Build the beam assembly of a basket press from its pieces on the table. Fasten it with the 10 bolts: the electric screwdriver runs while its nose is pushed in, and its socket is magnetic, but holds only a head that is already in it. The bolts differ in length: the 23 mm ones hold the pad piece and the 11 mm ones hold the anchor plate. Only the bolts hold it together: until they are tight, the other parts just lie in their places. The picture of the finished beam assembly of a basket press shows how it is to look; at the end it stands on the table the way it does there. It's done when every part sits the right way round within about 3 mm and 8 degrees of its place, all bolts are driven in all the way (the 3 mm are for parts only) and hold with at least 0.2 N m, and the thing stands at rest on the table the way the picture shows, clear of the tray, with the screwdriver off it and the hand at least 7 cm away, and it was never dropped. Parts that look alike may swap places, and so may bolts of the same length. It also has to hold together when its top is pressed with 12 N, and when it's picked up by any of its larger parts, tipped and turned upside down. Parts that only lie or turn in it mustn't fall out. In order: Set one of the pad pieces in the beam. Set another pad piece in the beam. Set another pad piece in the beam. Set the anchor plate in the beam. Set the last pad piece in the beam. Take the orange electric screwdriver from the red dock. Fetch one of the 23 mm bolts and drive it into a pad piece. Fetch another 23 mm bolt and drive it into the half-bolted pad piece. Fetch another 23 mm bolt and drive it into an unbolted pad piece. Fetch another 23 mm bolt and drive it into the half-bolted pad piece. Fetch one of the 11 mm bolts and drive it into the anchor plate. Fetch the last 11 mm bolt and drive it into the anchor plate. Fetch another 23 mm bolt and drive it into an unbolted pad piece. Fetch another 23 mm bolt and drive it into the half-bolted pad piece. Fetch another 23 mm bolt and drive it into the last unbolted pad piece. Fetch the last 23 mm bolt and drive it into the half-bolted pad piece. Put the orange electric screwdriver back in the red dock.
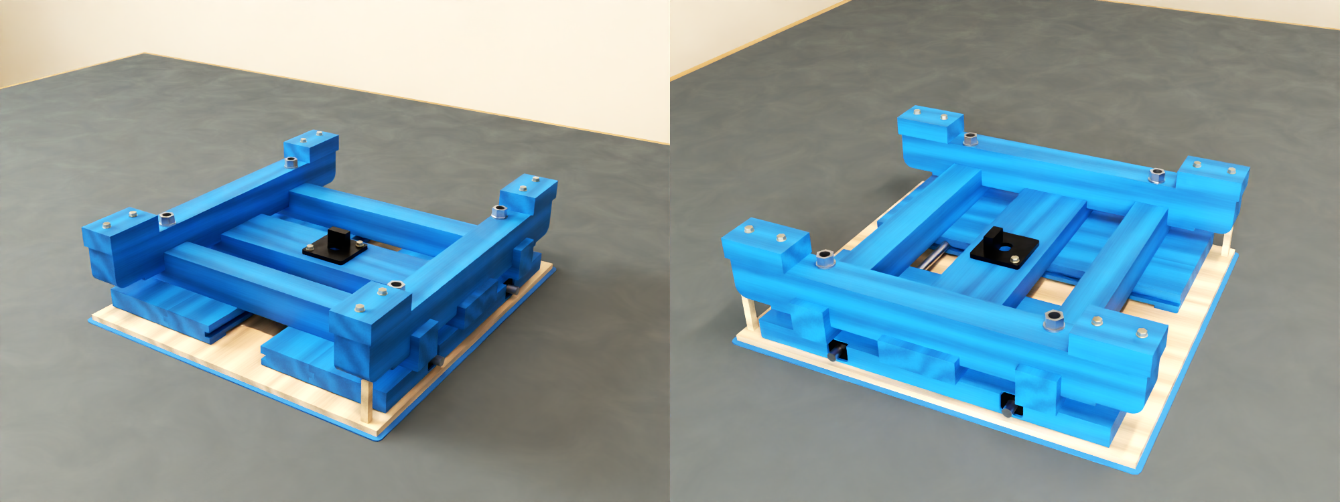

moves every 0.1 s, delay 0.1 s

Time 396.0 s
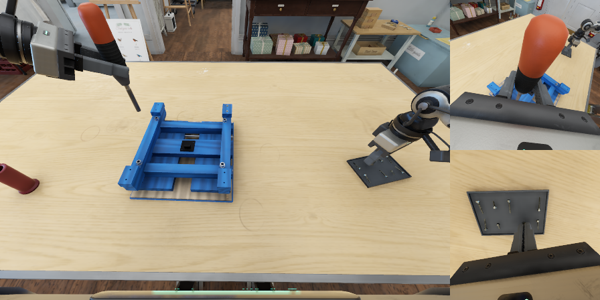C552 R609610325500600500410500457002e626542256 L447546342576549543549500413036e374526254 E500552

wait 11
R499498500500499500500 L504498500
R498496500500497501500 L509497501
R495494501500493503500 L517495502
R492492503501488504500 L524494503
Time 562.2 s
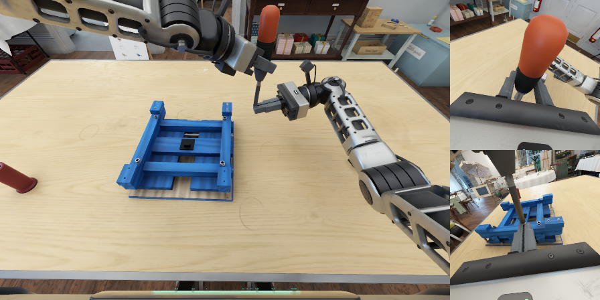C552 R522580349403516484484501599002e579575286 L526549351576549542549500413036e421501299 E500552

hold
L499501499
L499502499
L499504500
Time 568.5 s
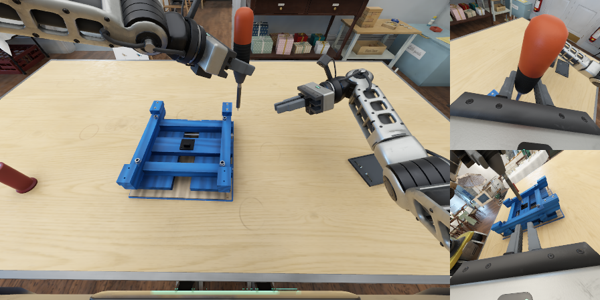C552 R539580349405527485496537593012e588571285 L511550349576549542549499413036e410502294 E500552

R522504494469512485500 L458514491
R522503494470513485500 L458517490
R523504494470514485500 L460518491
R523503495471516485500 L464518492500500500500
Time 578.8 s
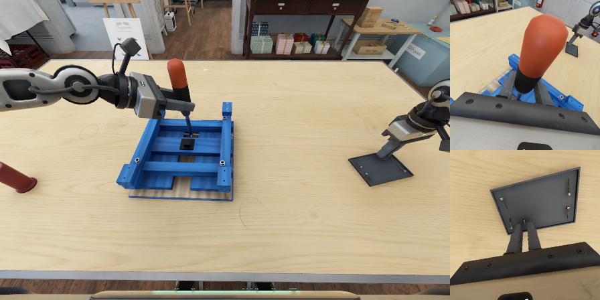C552 R624609330501600500403501476012e623550258 L479569343576549543549500413036e383524274 E500552

hold
hold
hold
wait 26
R500501500 L501499498
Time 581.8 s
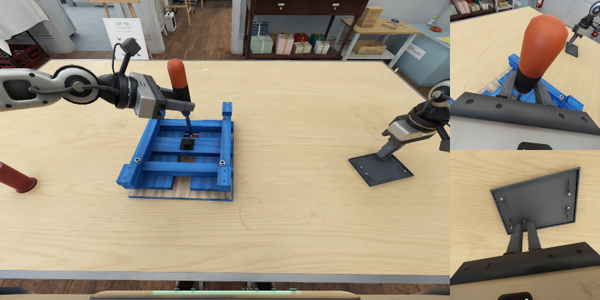C552 R624609330501600500403501476012e623550258 L479569343576549543549500413036e383524274 E500552

R500502500 L502500496
R500504500 L503500494
R499506501 L503501495e501493501
R499506501e498506500 L502502497
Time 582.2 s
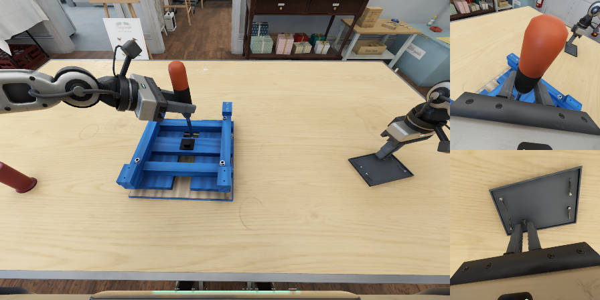C552 R624611330501600500403501476012e623550258 L480570341576549543549500413036e383523274 E500552

R500505500 L500502499
L499502499
R501502500 L500502500
L500503500
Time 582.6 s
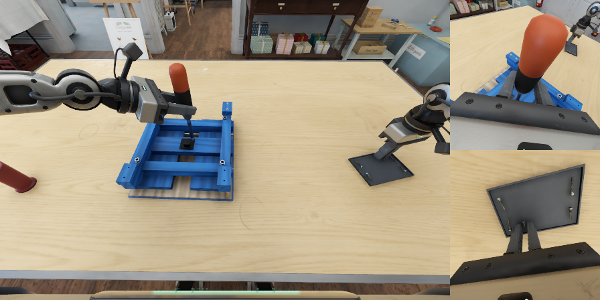C552 R624612330501600500403500476012e623552258 L480571341576549543549500413036e383522275 E500552

L500503500
R500502500500500500500 L501502500
L501501500
hold
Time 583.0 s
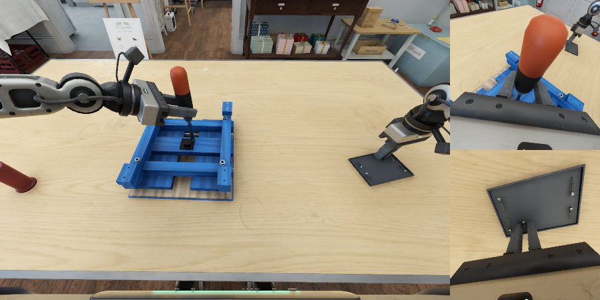C552 R624612330500600500403500476012e623552258 L480572341576549543549500413036e384523275 E500552

L500499500
hold
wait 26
R500502500500500500496
L500501500
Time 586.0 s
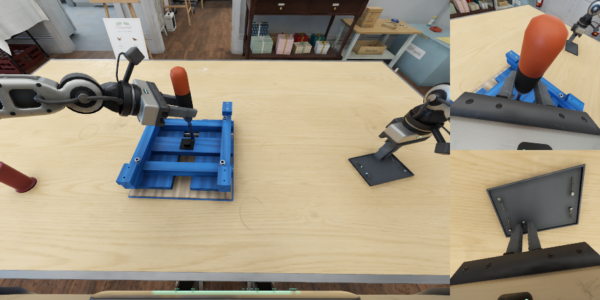C552 R624612330500600500403500476010e623552258 L480572341576549543549500413036e384523275 E500552

L500502500
L500503500
L500505500
R501501499 L500506500
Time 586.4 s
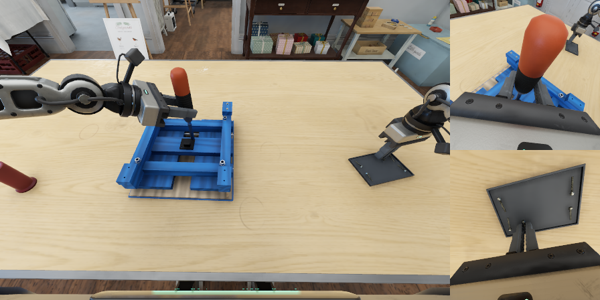C552 R624612330500600500403500476006e623552258 L480573341576549543549500413036e384523275 E500552

R501501497 L501506500
R501501496
R501500497 L500505500
R500500498
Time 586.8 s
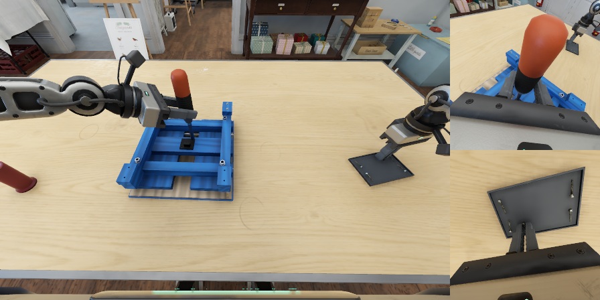C552 R624612329500600500403500476006e623551258 L480574341576549543549500413036e384523276 E500552

hold
hold
R500500501500500500494
hold
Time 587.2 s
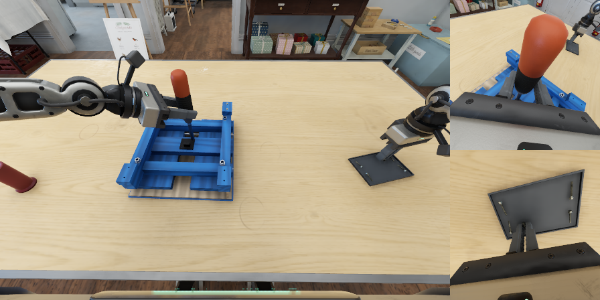C552 R624612329500600500403500476003e623551257 L480574341576549543549500413036e384524275 E500552

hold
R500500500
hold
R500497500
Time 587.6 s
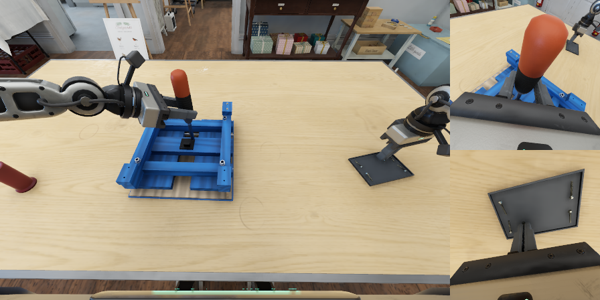C552 R624612329500600500403500476002e623551257 L480574341576549543549500413036e384524275 E500552

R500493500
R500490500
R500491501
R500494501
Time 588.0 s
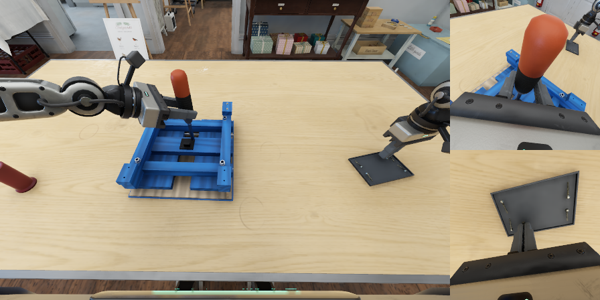C552 R624608329500600500403500476002e624550257 L480574341576549543549500413036e384524275 E500552

L501505500
hold
L500504500
hold
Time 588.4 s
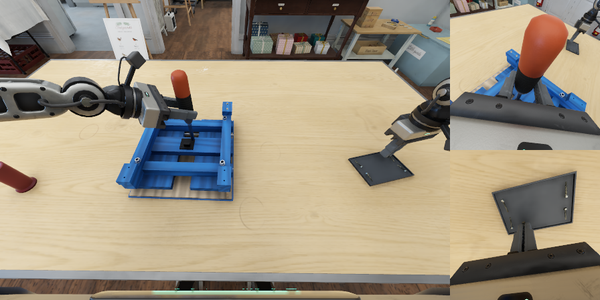C552 R624607329500600500403500476002e624550257 L480574341576549543549500413036e384524276 E500552

L500505500
hold
hold
hold
